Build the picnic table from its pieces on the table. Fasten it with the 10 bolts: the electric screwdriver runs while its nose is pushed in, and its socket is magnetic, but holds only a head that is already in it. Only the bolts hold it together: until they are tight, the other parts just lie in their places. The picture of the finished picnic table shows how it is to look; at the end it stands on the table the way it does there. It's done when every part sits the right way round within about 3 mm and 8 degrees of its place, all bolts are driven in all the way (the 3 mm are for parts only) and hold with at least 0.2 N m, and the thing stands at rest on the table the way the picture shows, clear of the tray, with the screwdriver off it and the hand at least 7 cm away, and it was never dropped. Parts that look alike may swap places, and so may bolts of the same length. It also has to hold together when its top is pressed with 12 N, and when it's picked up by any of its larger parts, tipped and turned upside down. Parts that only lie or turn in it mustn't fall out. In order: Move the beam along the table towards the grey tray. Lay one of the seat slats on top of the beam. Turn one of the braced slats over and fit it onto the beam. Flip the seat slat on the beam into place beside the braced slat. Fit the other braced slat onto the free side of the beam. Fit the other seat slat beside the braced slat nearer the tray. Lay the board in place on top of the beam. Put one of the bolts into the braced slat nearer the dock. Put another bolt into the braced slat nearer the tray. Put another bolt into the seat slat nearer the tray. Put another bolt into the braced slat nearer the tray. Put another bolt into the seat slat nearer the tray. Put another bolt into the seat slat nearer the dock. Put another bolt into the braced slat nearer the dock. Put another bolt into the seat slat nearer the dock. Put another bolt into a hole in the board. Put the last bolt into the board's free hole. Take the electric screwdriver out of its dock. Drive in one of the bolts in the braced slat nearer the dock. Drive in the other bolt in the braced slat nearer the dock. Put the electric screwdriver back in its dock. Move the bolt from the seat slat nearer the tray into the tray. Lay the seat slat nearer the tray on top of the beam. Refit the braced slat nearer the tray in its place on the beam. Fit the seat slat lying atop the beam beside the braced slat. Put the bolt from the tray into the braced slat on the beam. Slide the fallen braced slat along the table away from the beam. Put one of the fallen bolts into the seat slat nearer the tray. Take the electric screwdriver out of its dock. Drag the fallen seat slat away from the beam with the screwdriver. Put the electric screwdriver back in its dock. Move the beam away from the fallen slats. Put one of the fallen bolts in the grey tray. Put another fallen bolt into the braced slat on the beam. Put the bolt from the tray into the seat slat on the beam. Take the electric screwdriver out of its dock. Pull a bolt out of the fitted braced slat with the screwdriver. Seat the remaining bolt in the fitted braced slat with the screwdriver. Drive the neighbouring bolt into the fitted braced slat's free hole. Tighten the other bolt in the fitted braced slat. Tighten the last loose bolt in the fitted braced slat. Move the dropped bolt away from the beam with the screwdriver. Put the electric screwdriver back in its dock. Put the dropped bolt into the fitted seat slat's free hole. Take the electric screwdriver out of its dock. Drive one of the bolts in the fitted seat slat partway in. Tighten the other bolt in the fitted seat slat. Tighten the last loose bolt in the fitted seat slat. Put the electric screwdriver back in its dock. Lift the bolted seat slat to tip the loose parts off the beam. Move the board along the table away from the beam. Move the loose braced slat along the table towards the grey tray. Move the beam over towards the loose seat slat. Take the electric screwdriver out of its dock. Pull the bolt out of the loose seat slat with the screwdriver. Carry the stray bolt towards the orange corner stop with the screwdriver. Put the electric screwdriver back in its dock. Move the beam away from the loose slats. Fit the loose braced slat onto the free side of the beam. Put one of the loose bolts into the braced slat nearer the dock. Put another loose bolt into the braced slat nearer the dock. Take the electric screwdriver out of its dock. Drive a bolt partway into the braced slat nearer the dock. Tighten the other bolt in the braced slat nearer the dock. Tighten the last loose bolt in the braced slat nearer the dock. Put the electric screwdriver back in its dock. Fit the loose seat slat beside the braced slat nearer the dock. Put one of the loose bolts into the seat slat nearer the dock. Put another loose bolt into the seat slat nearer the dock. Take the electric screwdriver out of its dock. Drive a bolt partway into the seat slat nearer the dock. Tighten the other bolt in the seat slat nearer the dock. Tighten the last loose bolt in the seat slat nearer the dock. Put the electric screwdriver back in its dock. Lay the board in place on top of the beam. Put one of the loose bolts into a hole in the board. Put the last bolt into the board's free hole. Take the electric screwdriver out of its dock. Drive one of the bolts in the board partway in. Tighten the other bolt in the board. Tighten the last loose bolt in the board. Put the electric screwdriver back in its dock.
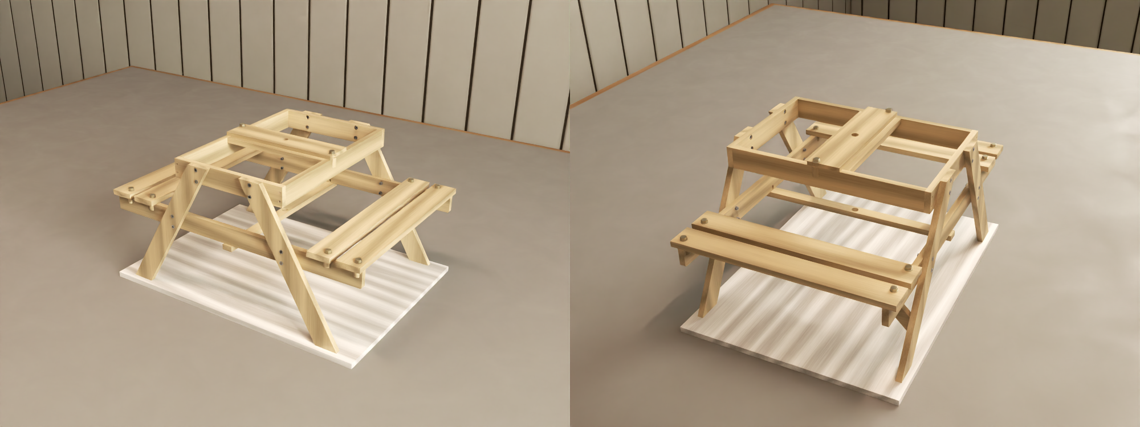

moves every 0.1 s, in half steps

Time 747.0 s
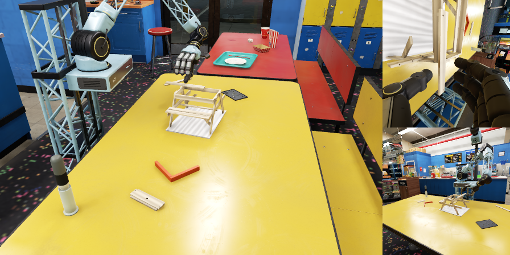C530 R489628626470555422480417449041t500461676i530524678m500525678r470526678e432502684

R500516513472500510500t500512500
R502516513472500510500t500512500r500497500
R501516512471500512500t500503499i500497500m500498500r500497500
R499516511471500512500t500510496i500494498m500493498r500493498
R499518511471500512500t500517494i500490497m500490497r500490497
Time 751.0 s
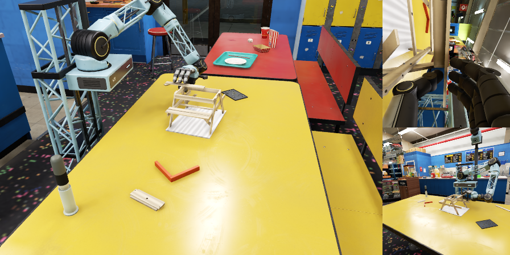C530 R484638620465500406499400501008t500483676i530515678m500514678r470514678e440547708

Rt500504500i500495500m500495500r500495500
Rt500504500i500495500m500495500r500495500
Rt500499500i500495500m500498500r500495500
Rt500503499i500499499m500498499r500499499
Rt500508497i500497498m500496498r500498498
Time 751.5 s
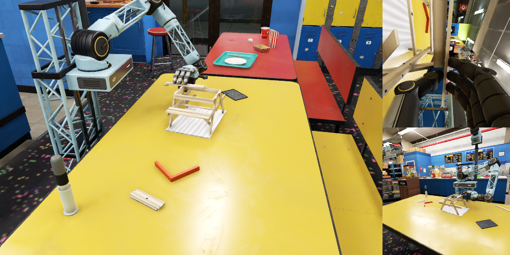C530 R484638621465500406499400501003t500483676i530510679m500510679r470509679e440547708

Rt500513494i500495497m500495497r500497497
Rt500512495r500495498
Ri500494498m500494498r500494498
Rm500493498
hold
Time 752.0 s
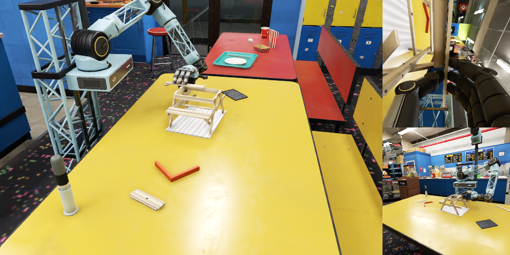C530 R484638620465500406499400501001t500486675i530511678m500510678r470510678e440547708

hold
hold
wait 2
R500498500t500510496m500494497r500495498
R501496503t500509497i500495498m500495498
R504490509t500508497r500496499
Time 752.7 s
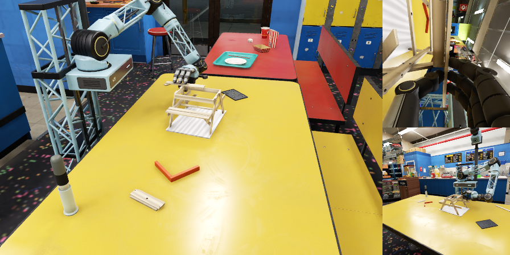C530 R484637621465500407499400501001t500486676i530510678m500510678r470510678e440547708

R508480518
R519476528
R532478533t500508497i500496498
R549486531497500501500e521510491
R563498522
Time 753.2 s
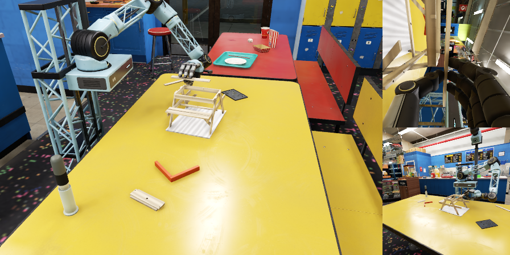C530 R493632629465499406499400501001t500485676i530510678m500510678r470510678e441546707

R569516512496500503500
R567536506495500502500t500507497
R562550499m500496498
R551556493497500501500
R538554489497498501500
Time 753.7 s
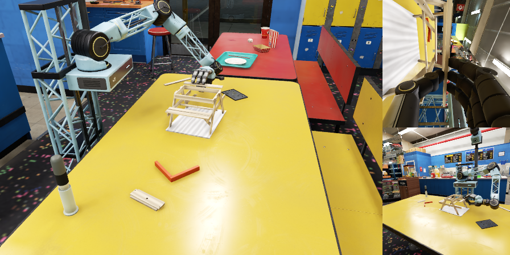C530 R509643630464496407500400504001t500485676i530510678m500510678r470510678e452561704

R524546485
R511532483499498502500i500497499
R500520479
R494512481
R494508486
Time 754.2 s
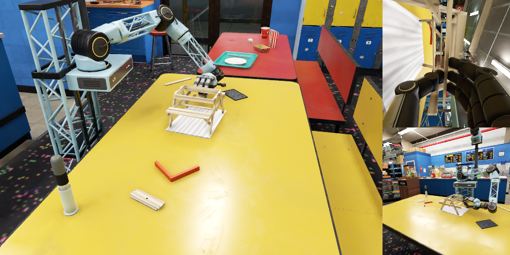C530 R511650625465495407501400505001t500485676i530510678m500510678r470510678e456569702

hold
hold
hold
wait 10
R499502497
R499506497
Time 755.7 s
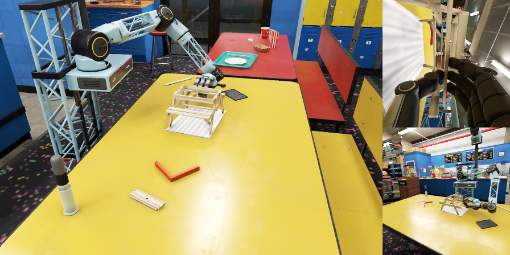C530 R511650625465495406501400505001t500485676i530510678m500510678r470510678e456570702

R497508496502502501500
R497508496
R497506496
R498504499
hold
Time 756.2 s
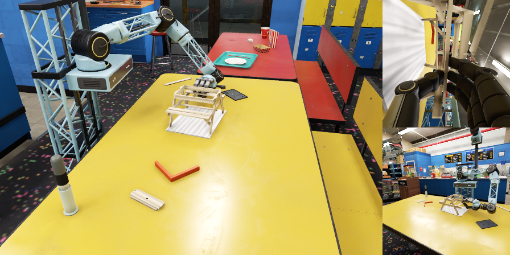C530 R510652624464495407502400504001t500485676i530510678m500510678r470510678e457571702

hold
hold
hold
Rr500495498
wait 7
Rt500505498i500498499m500497499r500497498
Rt500501500i500499500m500499500r500499500
Rt500499500i500501500m500501500r500501500
hold
